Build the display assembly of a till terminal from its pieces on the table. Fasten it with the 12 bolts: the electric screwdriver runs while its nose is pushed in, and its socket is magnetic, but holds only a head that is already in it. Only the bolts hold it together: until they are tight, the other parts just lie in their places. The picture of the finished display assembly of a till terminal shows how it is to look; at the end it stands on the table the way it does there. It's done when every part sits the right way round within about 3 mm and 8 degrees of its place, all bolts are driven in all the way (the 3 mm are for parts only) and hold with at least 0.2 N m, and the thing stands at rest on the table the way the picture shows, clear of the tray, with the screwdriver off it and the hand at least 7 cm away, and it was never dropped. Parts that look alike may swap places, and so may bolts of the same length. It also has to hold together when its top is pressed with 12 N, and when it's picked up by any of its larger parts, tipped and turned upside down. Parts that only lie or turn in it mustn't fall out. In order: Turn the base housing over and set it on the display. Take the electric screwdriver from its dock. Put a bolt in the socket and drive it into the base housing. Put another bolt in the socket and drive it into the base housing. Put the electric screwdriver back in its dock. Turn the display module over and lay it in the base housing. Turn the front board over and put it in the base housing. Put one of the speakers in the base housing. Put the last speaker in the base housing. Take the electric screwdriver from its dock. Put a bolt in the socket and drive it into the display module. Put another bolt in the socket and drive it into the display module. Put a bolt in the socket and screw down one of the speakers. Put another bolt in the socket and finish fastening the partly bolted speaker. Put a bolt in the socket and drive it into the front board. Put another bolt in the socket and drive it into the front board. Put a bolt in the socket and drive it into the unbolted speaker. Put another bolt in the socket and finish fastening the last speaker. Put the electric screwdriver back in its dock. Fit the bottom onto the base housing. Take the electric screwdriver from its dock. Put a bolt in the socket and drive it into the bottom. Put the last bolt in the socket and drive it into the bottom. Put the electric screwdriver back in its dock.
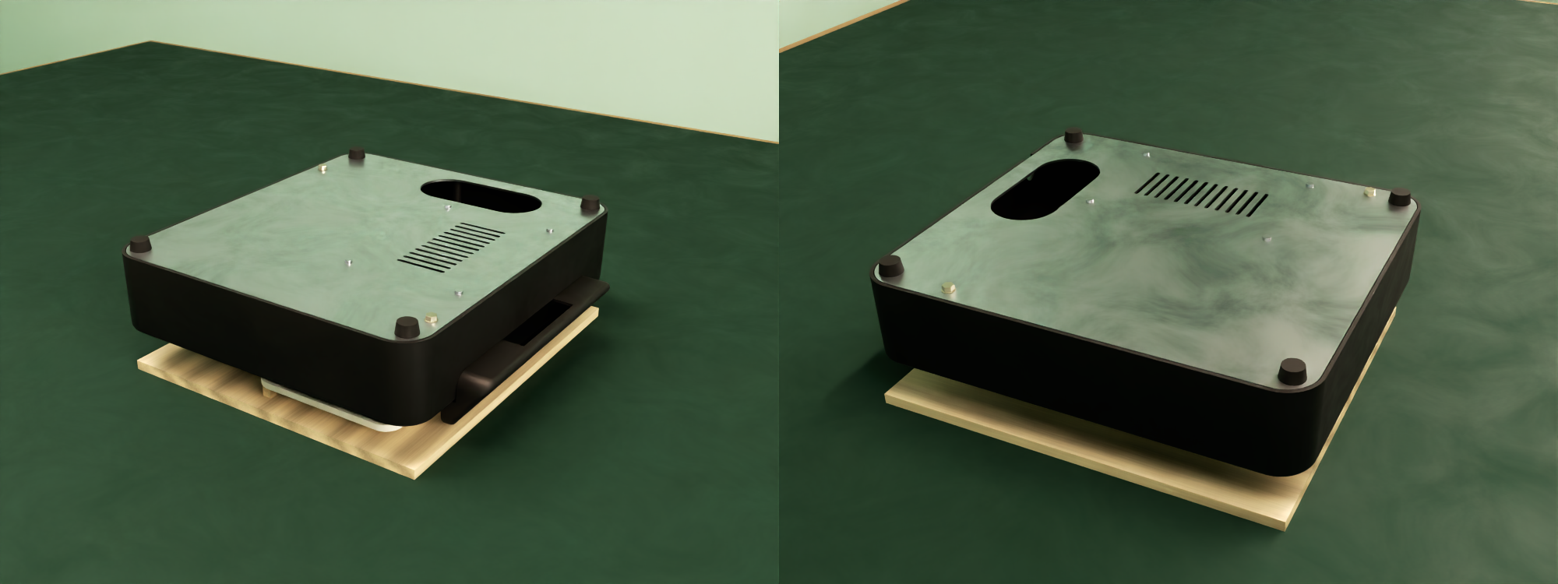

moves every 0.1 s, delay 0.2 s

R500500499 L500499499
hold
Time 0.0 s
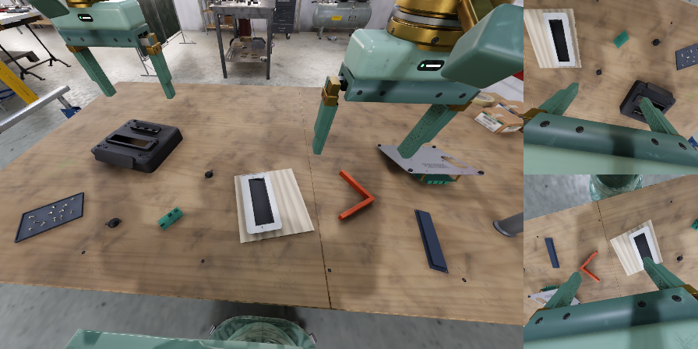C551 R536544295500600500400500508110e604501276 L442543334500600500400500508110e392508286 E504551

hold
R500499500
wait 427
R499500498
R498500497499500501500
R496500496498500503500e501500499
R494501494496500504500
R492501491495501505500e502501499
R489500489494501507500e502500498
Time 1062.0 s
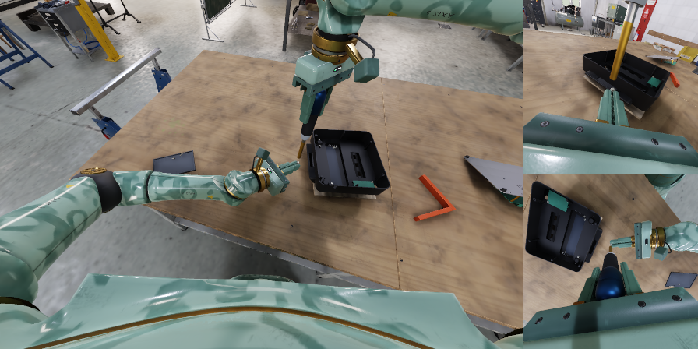C558 R529570332499600499418498443035e592515296 L530615330583525550552500414002e415582291 E503558

R501506497
R500505497 L500499499
R499503498
R499501499
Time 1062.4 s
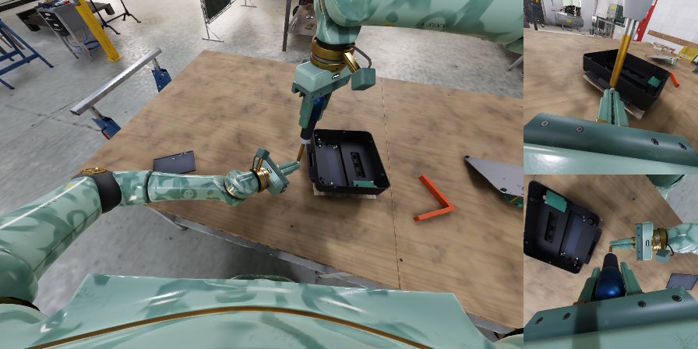C558 R530573332499600499418499443035e593517296 L530615330583525550552500414002e415582291 E503558

hold
R500499499
hold
hold
hold
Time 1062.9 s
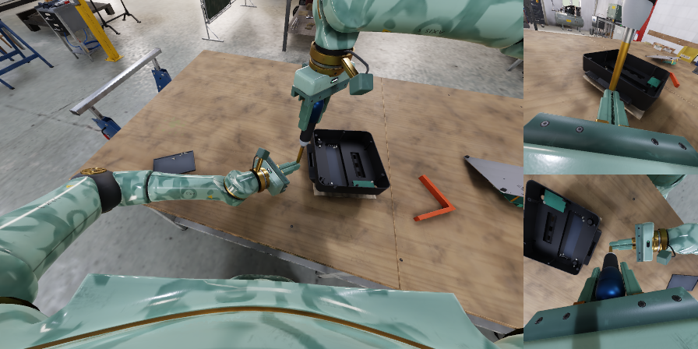C558 R529574331499600499418498443035e593517296 L530615330583525550552500414002e415582291 E503558

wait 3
R500499499
R501500499500494500500
R501500499500480500500
R500500499500469500500
R499500499500466500500
R499499499500465500500
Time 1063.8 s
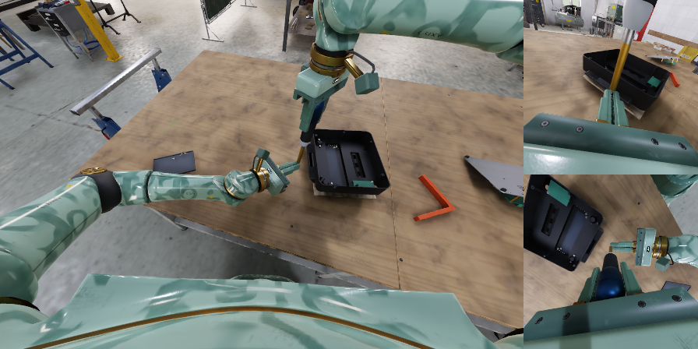C558 R530574331499600499431498428035e594519296 L530615330583525550552500414002e415582291 E503558

R499499499500465500500
R499499499500465500500
R499500499500465500500
R499501499500465500500
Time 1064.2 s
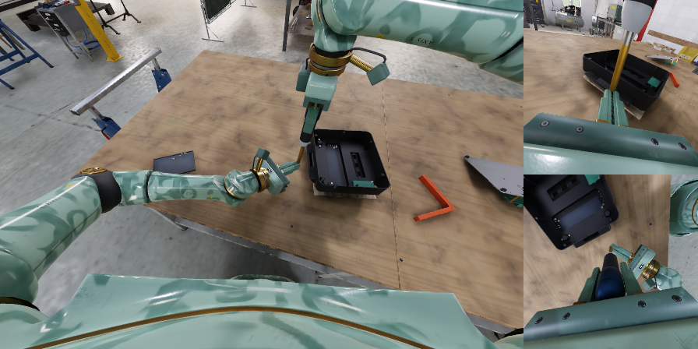C558 R529575331499600499475499403035e593524297 L530615330583525550552500415001e415582291 E503558

R501501499500466501500
R501501498500466501500
R500501497501465500500
R500501497501465500500
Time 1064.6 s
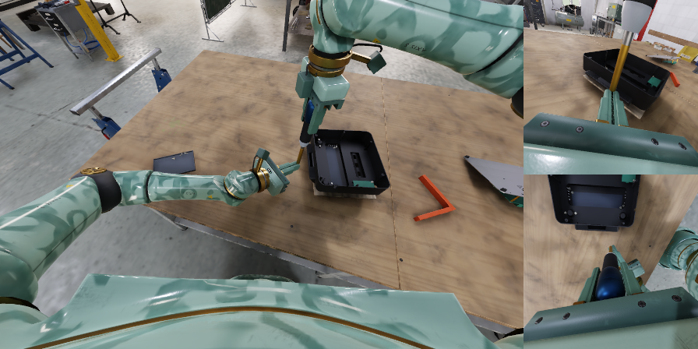C558 R529575331499600499526499404035e593529298 L530615330583525550552500415001e415582291 E503558

R500500498500465500500
R501500500499472500500
R501501501499485500500
R500501500
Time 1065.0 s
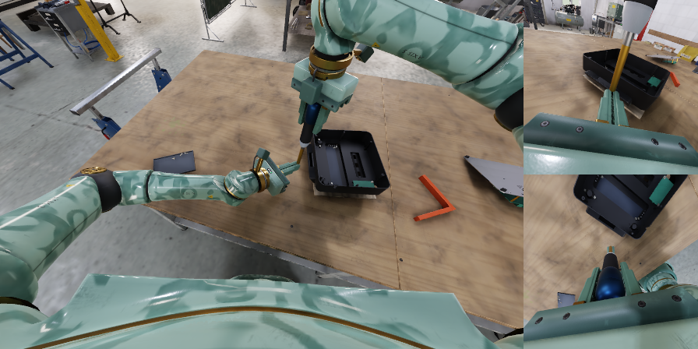C558 R529575330499600499570500429035e593534298 L530615330583525550552500414002e415582292 E503558

hold
hold
Re502490499
hold
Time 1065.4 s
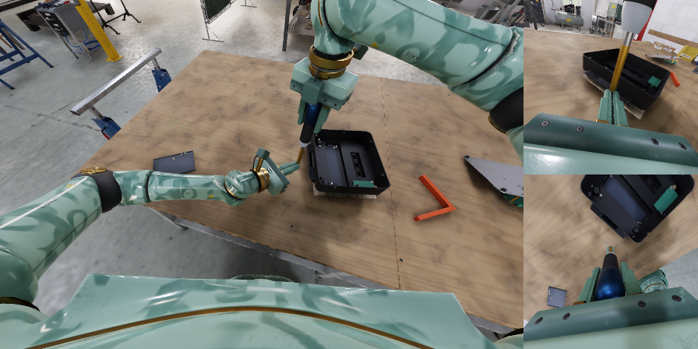C558 R529575330499600499576500435035e593535299 L530615330583525550552500414001e415582292 E503558

hold
hold
R500500499
hold
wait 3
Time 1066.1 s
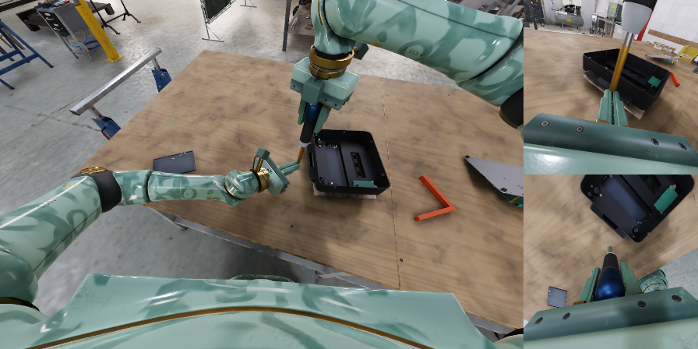C558 R529575330499600499576500434035e593532298 L530615330583525550552500414001e415582292 E503558

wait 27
L500498499501500500514
L500498499501500500509
hold
hold
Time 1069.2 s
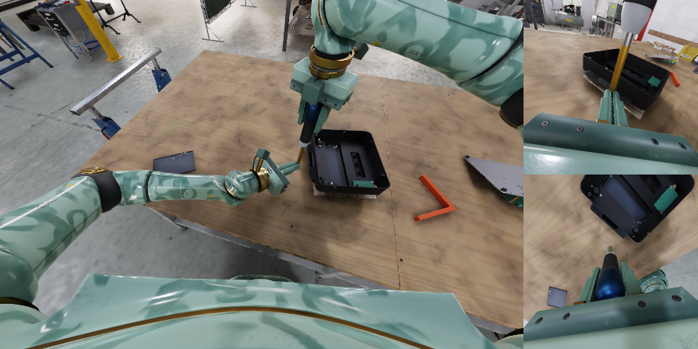C558 R530575330499600499575500434035e593532298 L530615330583525550552501415009e415582292 E503558

L499501500500500499497
hold
hold
L500500499500499501503
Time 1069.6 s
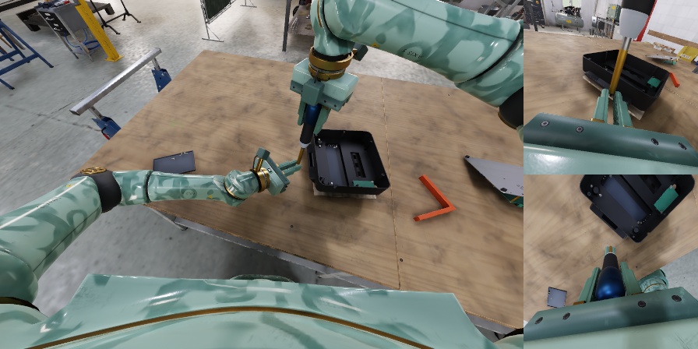C558 R529576330499600499575500434035e593533298 L530614330583524550552501414010e415582291 E503558

hold
R500495499 L500499499500500500497
R501492498
R504488496
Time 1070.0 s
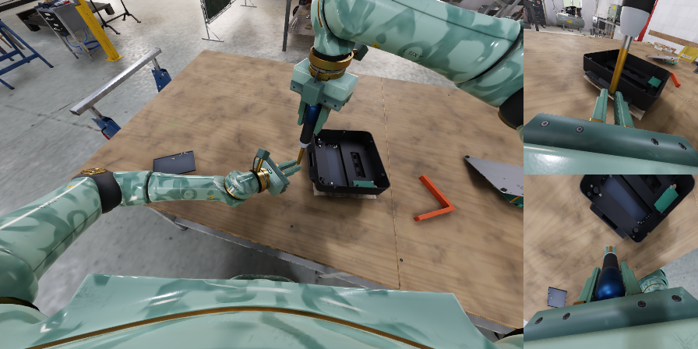C558 R529575330499600499575500434035e593533298 L530615330582525551552501415013e415582291 E503558

R509485494 L500500500499500500500
R518488487 L498500500495499499500
R527492481 L494500501490497497500
R533498476500500499500 L487500501482494493503
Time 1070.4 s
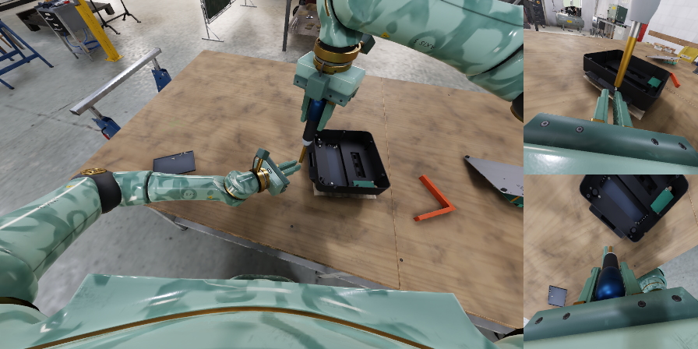C558 R531571329499600499575500434035e595530297 L530615330583525551552500415010e415582291 E503558

R537503476 L482501502473491490503
R533510479 L477502504467488488496
R525517483 L474501506463486487500
R514520489 L472502505462484487500
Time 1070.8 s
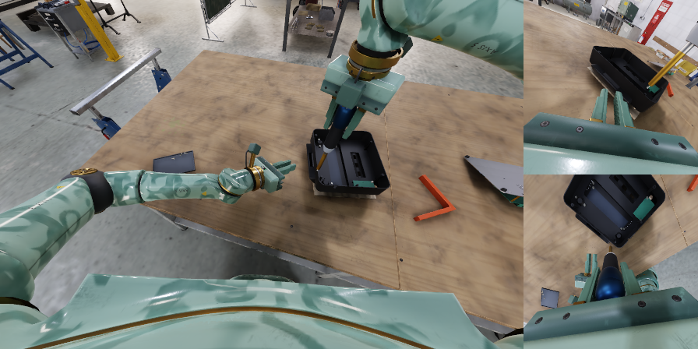C558 R544571320500600500575500434035e608529289 L525615331581531550558474423013e411581290 E503558

R507519493500500500500 L471501505462483487500
R503513496 L471501505463482488500
R501507498 L472500505463481488500
L472501504464479488500
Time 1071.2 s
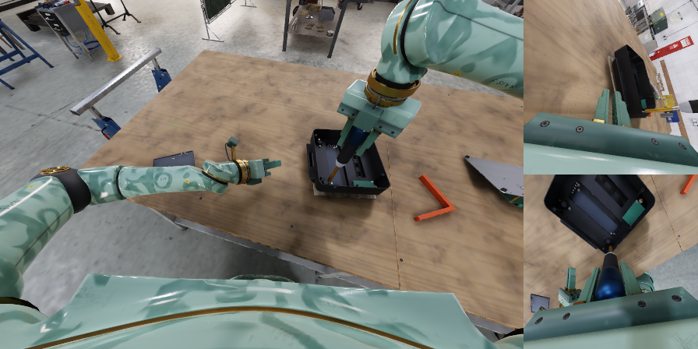C558 R552579315500600499575500434035e615535283 L513616334577543548562430465008e402577289 E503558

L472502504464478488500
L472502503465476489500
L472501504466475490500
L472501504467474490500
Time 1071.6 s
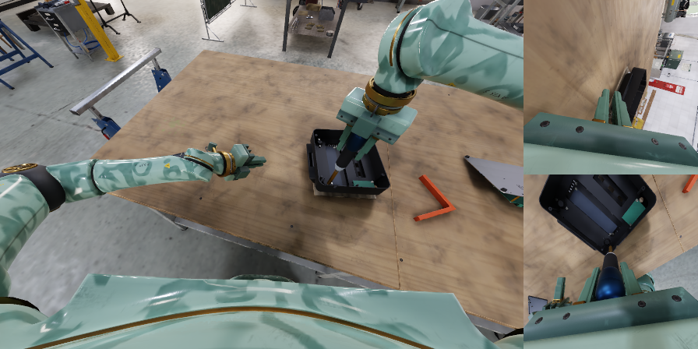C558 R552581315500600499575500434035e616536283 L501617336571555544548416526008e395571287 E503558

L472500505468473490500
L472500505468472491500
L473500505469471492500
L473500505470470492500
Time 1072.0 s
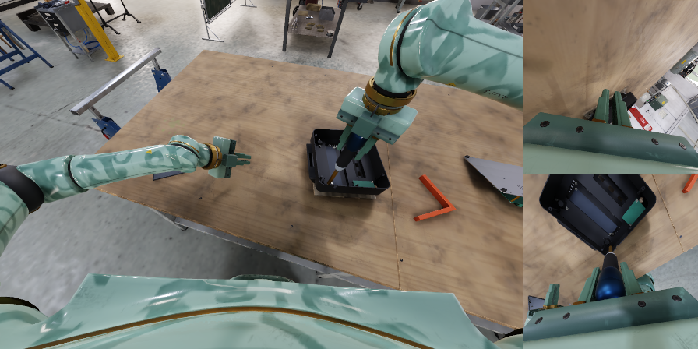C558 R552581315500600499575500434035e616536283 L489617338564565540516437576008e390568284 E503558

L471500505471468492500
L471500505472467493500
L472500505473467494500
L472500505474466495500
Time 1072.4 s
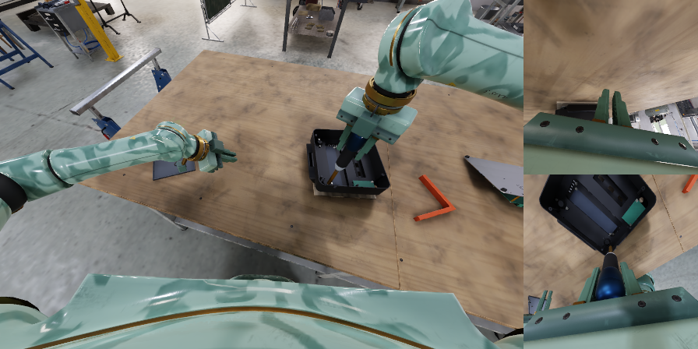C558 R552581315500600499575500434035e616536283 L477618340556575535471478593008e386565282 E503558

L471500504475465495500
L471499505476464496500
L471499506477463496500
L471500506478462497500
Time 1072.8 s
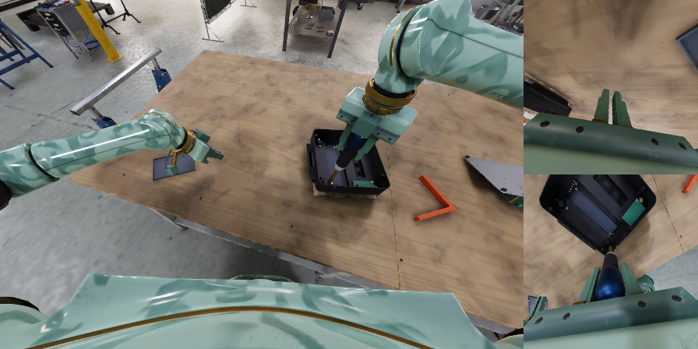C558 R552581315500600499575500434035e616536283 L465618342546584530428515568008e383561281 E503558

L471502505479461498500
L471501505480460499500
L470500504482460499500e498488503
L470500504483460500500
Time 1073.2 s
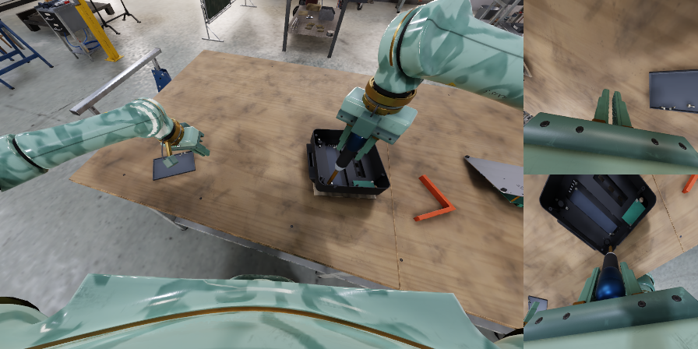C558 R552581315500600499575500434035e616536283 L452618345535591524406533512008e382558282 E503558

L471500503484459501500
L472500503485459502500
L471500503487458503500
L471499504488458503500
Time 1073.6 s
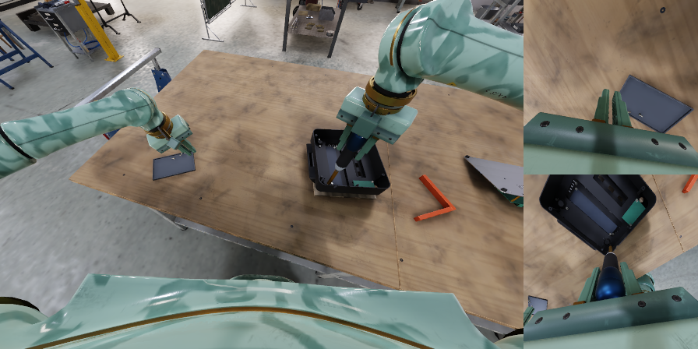C558 R552581315500600499575500434035e616536283 L440618347522596517418528449008e382553283 E503558

L471500504489458504500
L472500503491458505500
L472500503492459506500
L475504502494464505500
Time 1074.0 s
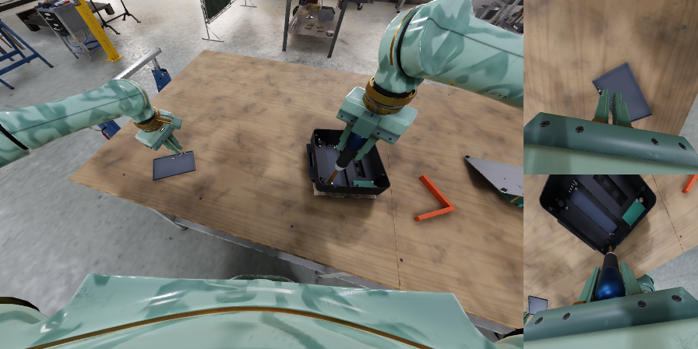C558 R552581315500600499575500434035e616536283 L427618349510599508464512408008e382550285 E503558

L480511503495471504500
L487518502497481503500
L494521501498490502500
L497519500
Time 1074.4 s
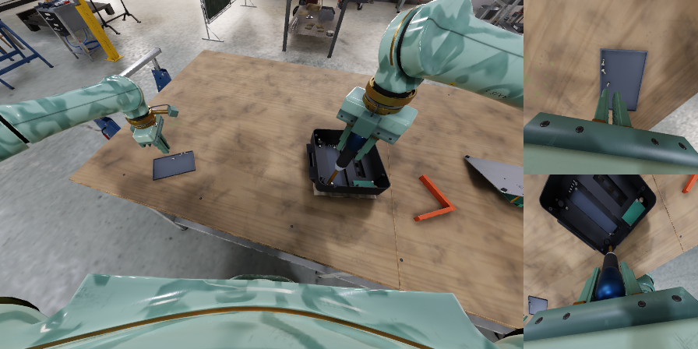C558 R552581315500600499575500434035e616536283 L417621350500600501515501401008e384549287 E503558

L499513500
L500507500501500500500
hold
hold
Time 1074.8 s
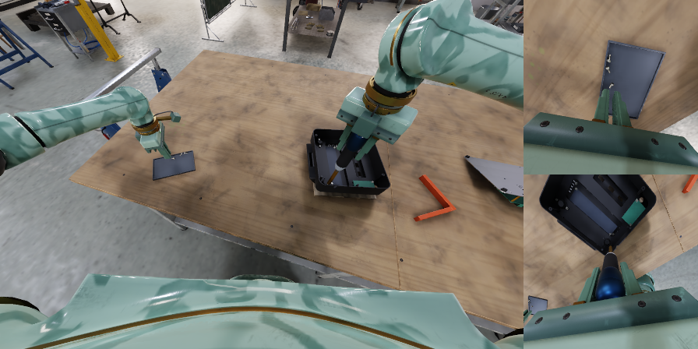C558 R552581315500600499575500434035e616536283 L415629351499600499524499403008e386552288 E503558

hold
hold
hold
hold
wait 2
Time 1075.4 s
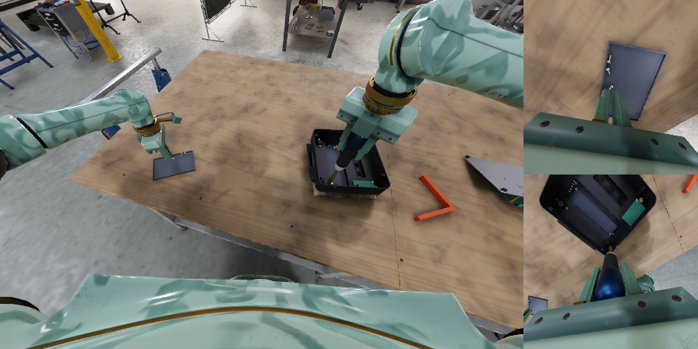C558 R552581315500600499575500434035e616536283 L415629351499600500524500403008e386553288 E503558

hold
hold
hold
hold
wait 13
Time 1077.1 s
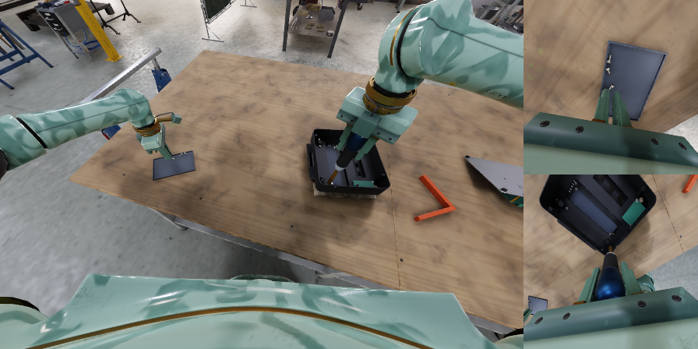C558 R552581315500600499575500434035e616536283 L415629351499600500524500403008e386553288 E503558

hold
hold
hold
hold
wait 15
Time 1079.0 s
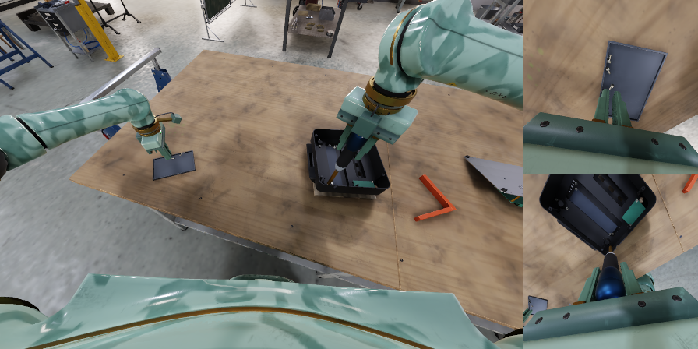C558 R552581315500600499575500434035e616536283 L415629351499600500524500403008e386553288 E503558

hold
hold
hold
hold
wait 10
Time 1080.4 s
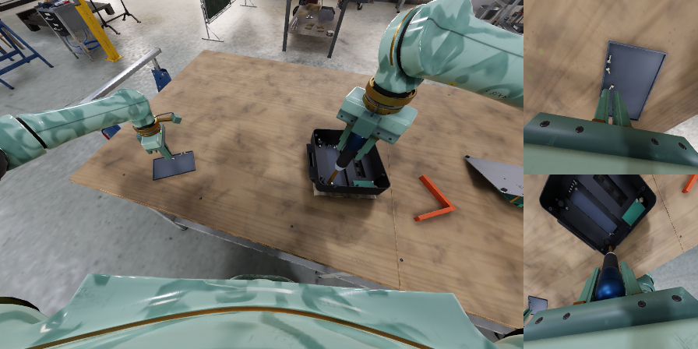C558 R552581315500600499575500434035e616536283 L415629351499600500524500403008e386553288 E503558

hold
hold
hold
hold
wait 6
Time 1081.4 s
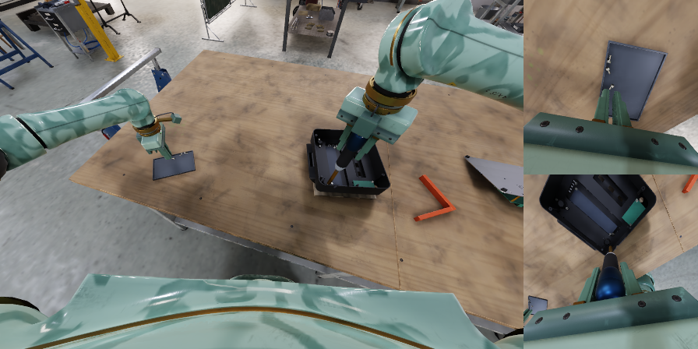C558 R552581315500600499575500434035e616536283 L415629351499600500524500403008e386553288 E503558

hold
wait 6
R500500499
R500502499
R501504499
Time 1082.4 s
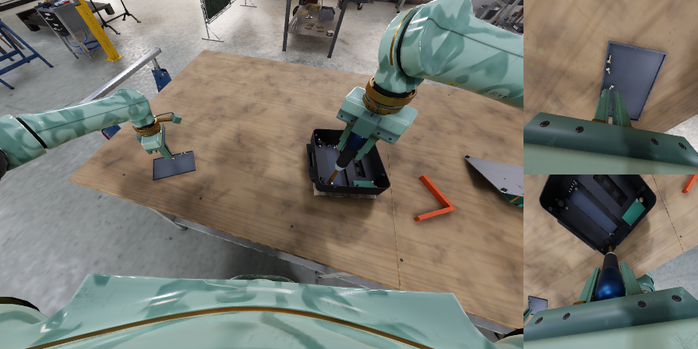C558 R552581315500600499575500434035e616536283 L415629351499600500524500403008e386553288 E503558

R501504499
R501504499
R501505499
R501505499
